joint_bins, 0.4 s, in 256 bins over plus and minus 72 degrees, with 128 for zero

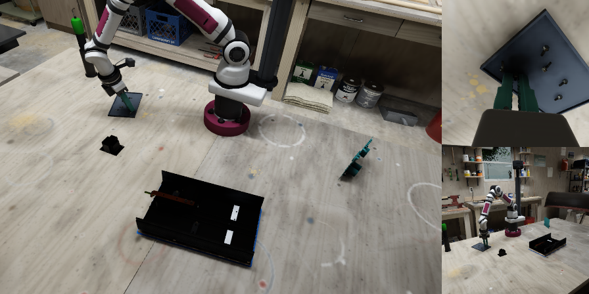R joints 65 47 102 -29 54 -40, 108 -341 778, -26 13 -96, -46 -89 0, 6. Camera 760 214 1432, -67 -20 -72, -36 93 8

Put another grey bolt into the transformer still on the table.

127 125 130 125 127 122 0
